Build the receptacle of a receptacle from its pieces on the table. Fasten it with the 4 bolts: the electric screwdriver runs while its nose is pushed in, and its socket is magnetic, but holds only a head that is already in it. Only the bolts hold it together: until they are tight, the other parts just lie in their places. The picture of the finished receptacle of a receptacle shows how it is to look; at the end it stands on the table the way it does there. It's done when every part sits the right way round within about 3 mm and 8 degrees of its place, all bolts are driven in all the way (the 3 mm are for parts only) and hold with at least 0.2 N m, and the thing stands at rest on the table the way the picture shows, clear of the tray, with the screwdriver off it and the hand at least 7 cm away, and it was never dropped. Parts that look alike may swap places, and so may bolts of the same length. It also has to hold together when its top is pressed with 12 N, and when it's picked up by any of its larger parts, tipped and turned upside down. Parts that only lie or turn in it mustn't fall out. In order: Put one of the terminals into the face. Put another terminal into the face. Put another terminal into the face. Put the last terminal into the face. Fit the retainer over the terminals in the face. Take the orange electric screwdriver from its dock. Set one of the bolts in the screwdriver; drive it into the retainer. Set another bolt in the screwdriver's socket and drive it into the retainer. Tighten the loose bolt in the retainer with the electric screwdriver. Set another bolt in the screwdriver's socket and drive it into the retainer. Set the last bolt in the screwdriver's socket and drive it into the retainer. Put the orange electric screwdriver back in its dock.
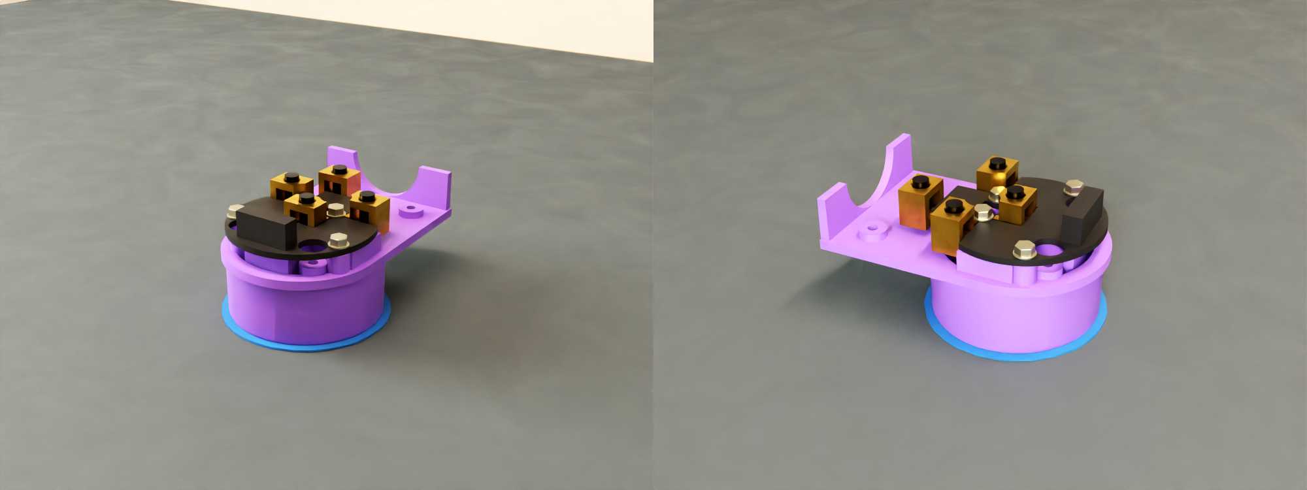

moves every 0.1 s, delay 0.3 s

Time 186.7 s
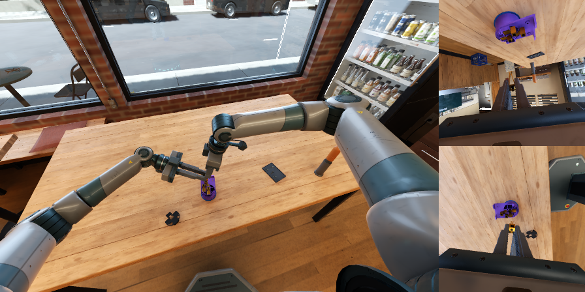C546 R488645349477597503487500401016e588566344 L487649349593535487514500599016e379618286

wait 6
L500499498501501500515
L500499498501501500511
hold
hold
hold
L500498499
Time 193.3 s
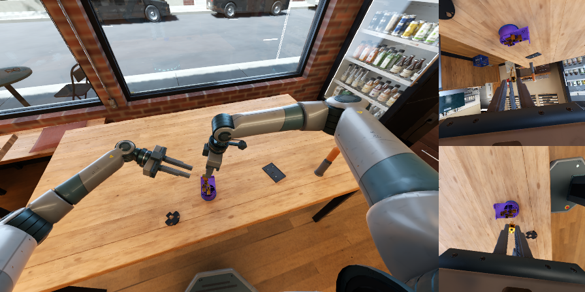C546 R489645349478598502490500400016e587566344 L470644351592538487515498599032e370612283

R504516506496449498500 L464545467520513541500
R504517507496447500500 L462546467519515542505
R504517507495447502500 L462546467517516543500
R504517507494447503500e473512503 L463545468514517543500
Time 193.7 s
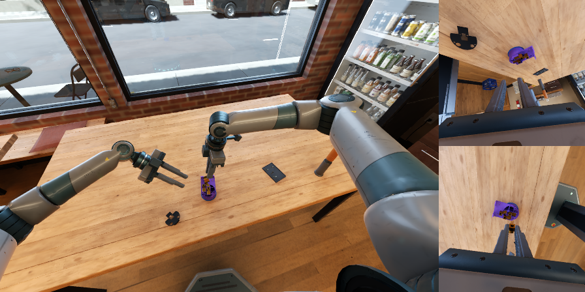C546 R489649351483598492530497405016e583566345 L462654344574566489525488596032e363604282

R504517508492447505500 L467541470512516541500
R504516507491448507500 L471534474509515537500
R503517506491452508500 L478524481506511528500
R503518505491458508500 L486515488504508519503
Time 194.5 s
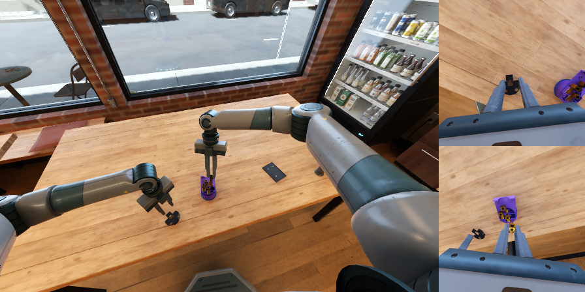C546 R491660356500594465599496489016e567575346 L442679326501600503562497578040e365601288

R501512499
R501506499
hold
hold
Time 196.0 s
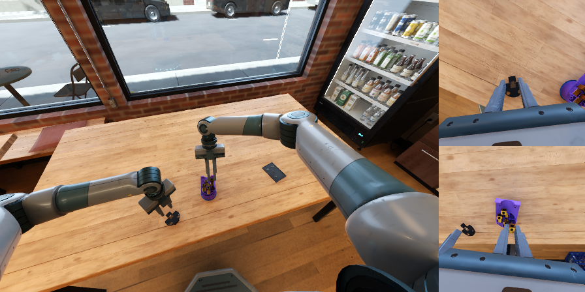C546 R492669357504592461600499508016e561580345 L441680325496600504564500577035e367601289

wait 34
R501500498501499501500
R500502498
R501503498
R500503498
R500502498
R500502498
R501502499
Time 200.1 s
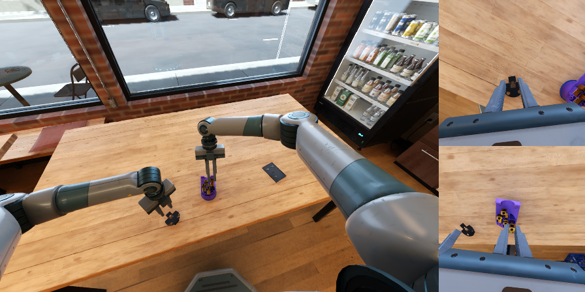C546 R492669357504593462600500509016e562580345 L441680325496600504564500577035e367601289

R501502499
R501502499
R501502499
R501502499
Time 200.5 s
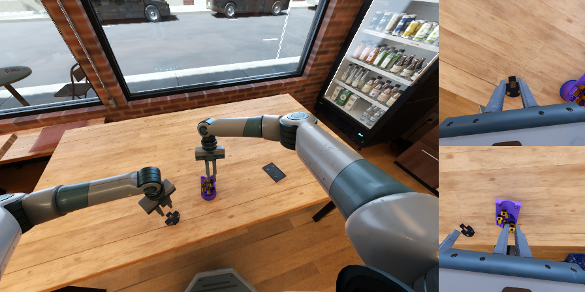C546 R492670357504593462600500509016e561581345 L441680325496600504564500577035e367601289

R501503499
R501504499
R501505499
R502506499
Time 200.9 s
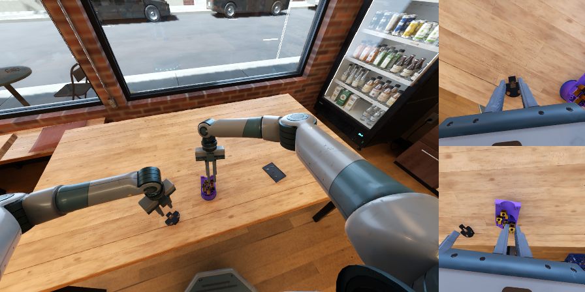C546 R492671357503592462600500509016e561581345 L441680325496600504564500577035e367601289

R501506499
R501506499
R501506500
R501506500
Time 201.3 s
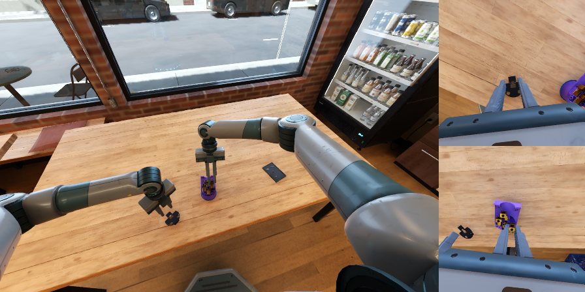C546 R492673357503592462600500509016e561583344 L441680325496600504564500577035e367601289

R501506500
R501507499
R501507499
R501506499
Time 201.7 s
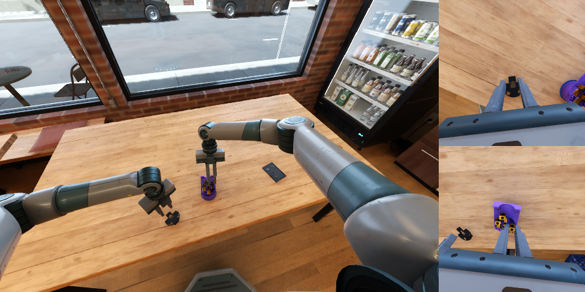C546 R492676357503592462600500509016e560584344 L441680325496600504564500577035e367601289

R501504499
R501503499
R501503499
hold
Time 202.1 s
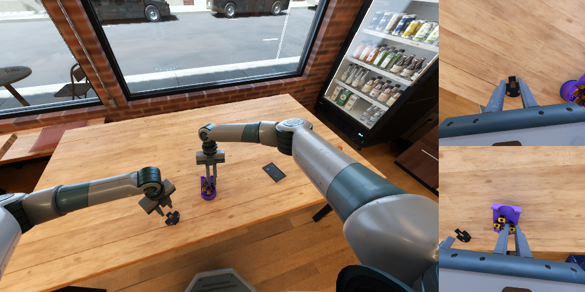C546 R492678357504592462600500509016e560586344 L441680325496600504564500577035e367601289

R501502500
hold
R501502500
R501499499
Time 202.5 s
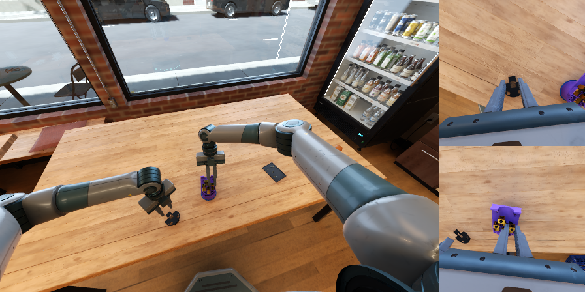C546 R492679357503592462600500509016e559586343 L441680325496600504564500577035e367601289

hold
hold
hold
hold
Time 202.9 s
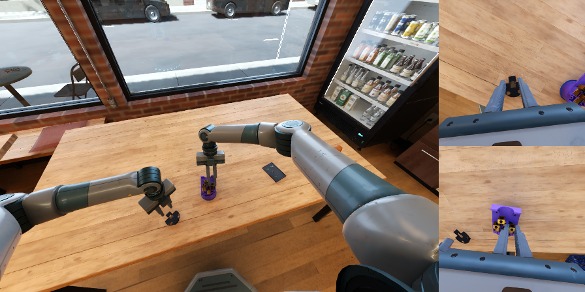C546 R492680357503592462600500509016e559587343 L441680326496600504564500577035e367601289

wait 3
R500500500
hold
R499501499
R499502499501500500500
hold
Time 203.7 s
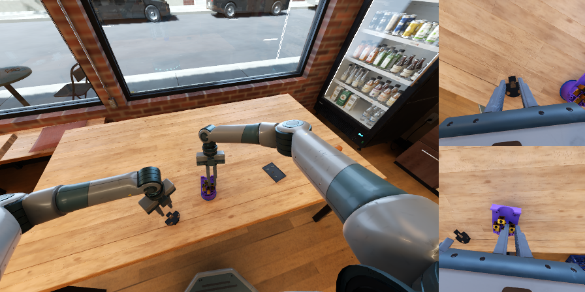C546 R492680357503592462600500509016e559587343 L441680325496600504564500577035e367601289

R500501499
R501501500
R502501500
hold
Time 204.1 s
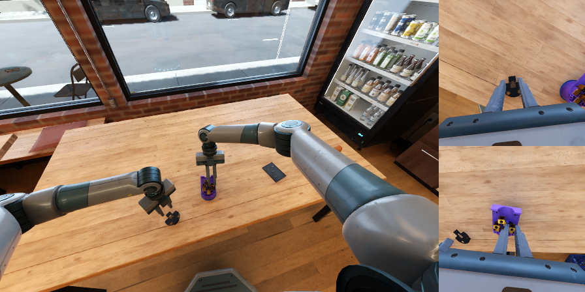C546 R492680357504592462600500510016e558587343 L441680326496600504564500577035e367601290

R503501500
R502501500
hold
R501501500
hold
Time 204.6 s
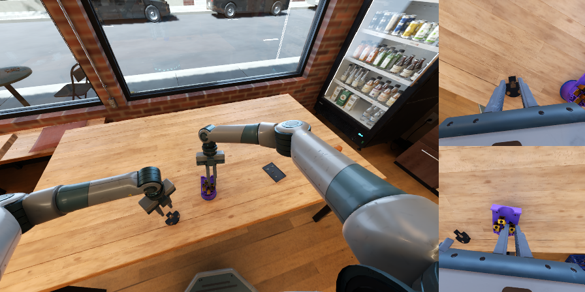C546 R492680357503592462600500509016e559587343 L441680326496600504564500577035e367601290

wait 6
Re503539484
R501501500501500500515
R501500500501501500507
R501499499
hold
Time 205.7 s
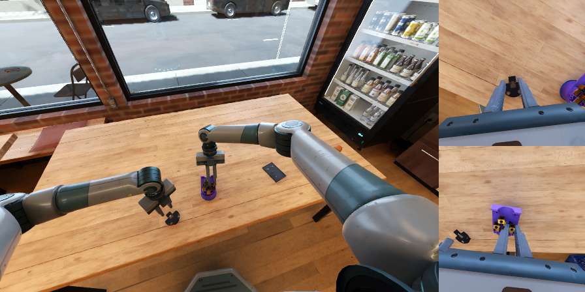C546 R492680357504592462600500510016e559588343 L441680326496600504564500577035e367601290

R501496498
R501492499
R501486500
R501476500
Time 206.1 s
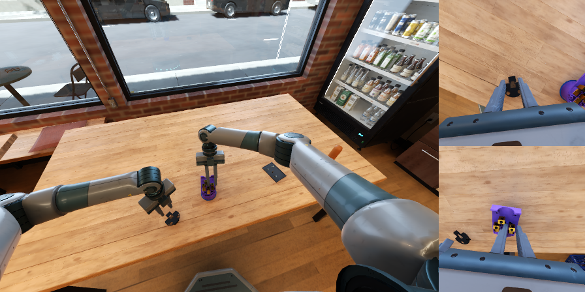C546 R492680357504593462600499509023e560596339 L441680325496600504564500577035e367601289

R501468500
R501464499
R501465499
R501475498
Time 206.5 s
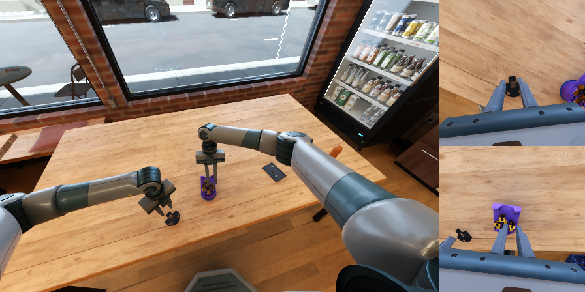C546 R492676357504593463600500509023e561595340 L441680325496600504564500577035e367601289

R501486498
hold
hold
hold
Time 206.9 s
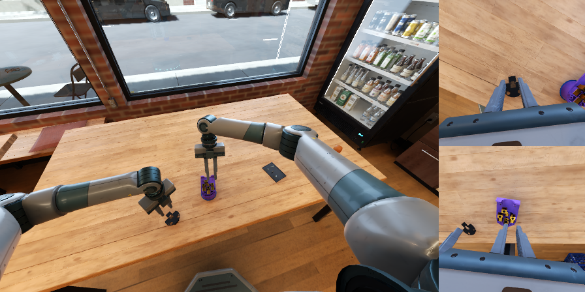C546 R492665357504593463600500509023e564590342 L441680325496600504564500577035e367601289

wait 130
L501502499
L501508499
L501515499501500501500
L501521499
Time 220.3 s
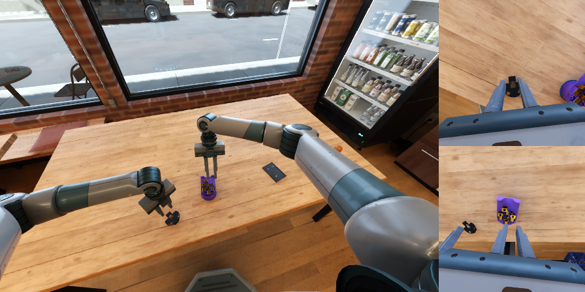C546 R492664357504593463600500509023e564590342 L441680325496600504564500577035e367601289

L501523499
L499522500
L499517500
L500511500
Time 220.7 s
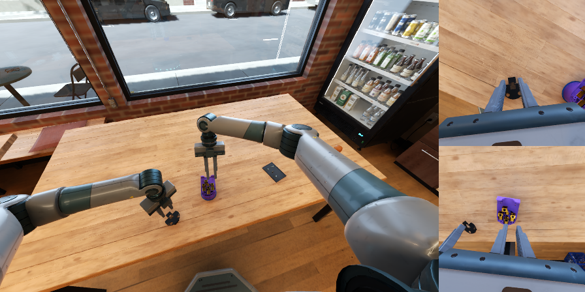C546 R492664357504593463600500509023e564590342 L441684325495600504564500577035e368603289

hold
hold
hold
L500499499500500500465
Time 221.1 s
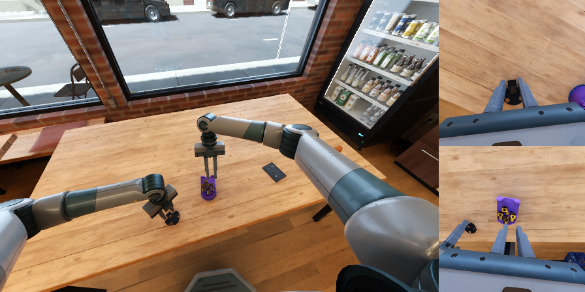C546 R492664357504593463600500509023e564590342 L440690326495600504564500577035e369606288

hold
hold
hold
hold
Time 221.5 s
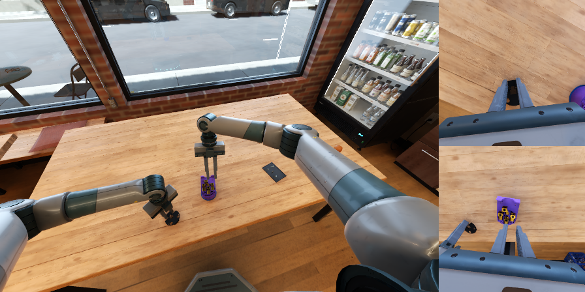C546 R492664357504593463600500509023e564590342 L441691326495600504564500577024e369606288

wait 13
R501498498500501503500 L501498499
R502496497499503507500 L501494499
R503493494498507515504 L501487499
R505489491496512524500 L501478499
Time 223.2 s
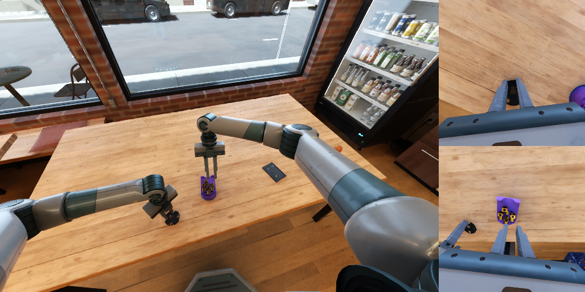C546 R492664357504593463600500509023e564590342 L440691326495600504564500577024e369606287

R507484488494516533503e577524474 L501470503501500499500
R508479486492520541500 L502464513502500496500
R508476486491522545503 L503461530504500491500
R508475485491523548500 L503461550506500484500
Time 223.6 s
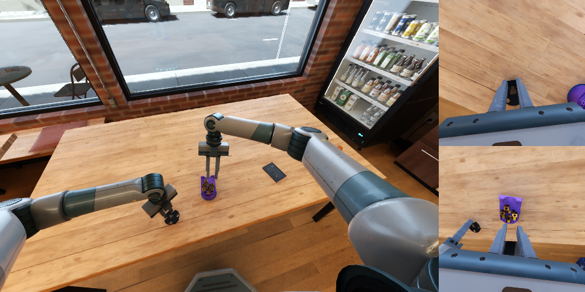C546 R492663356489592461599513503027e574592340 L441688326495600504564500577024e369605288

R507474486490523548503 L505464564508500477500
R507474486490523549500 L508467570511500472500
R507475487490521547500e535553424 L513470567513500469500
R508478488491519542500 L519472559514500467500
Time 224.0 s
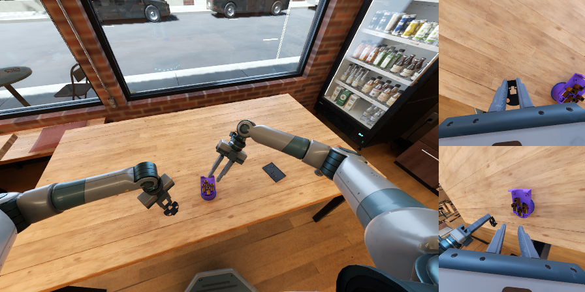C546 R494656351441572462581555479034e601604325 L441676333503600508563492577024e364599289

R508481491493516535500 L524474549514500467500
R505487494495512525500 L529476540513500467500
R503492496496508516505 L532477531513500467500
L536479524513501467500
